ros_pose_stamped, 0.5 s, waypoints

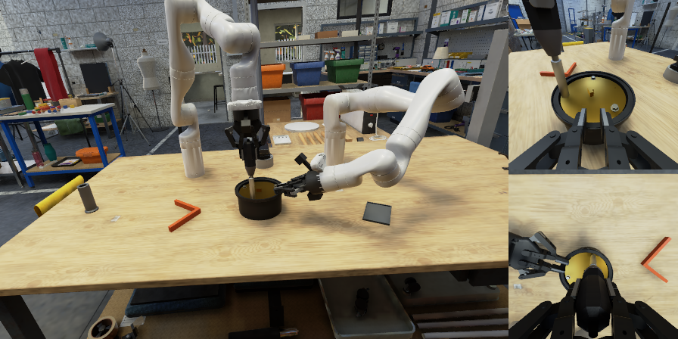R 457 -51 236, 0 0 -100, 0 -100 0, 33. L 445 49 99, -46 -81 -37, -87 49 0, 20. Camera 1205 -26 501, -92 -2 -40, 1 100 -7
right_pose: {position: {x: 0.4575, y: -0.0507, z: 0.2362}, orientation: {x: -1.000, y: 0.001, z: -0.002, w: 0.001}}
right_gripper: {position: 0.0334}
left_pose: {position: {x: 0.4449, y: 0.0485, z: 0.0988}, orientation: {x: 0.416, y: -0.715, z: 0.284, w: 0.485}}
left_gripper: {position: 0.0196}

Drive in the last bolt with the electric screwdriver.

right_pose: {position: {x: 0.4575, y: -0.0509, z: 0.2516}, orientation: {x: -1.000, y: 0.001, z: -0.001, w: -0.001}}
right_gripper: {position: 0.0236}
left_pose: {position: {x: 0.4449, y: 0.0495, z: 0.0930}, orientation: {x: 0.418, y: -0.716, z: 0.282, w: 0.482}}
left_gripper: {position: 0.0197}
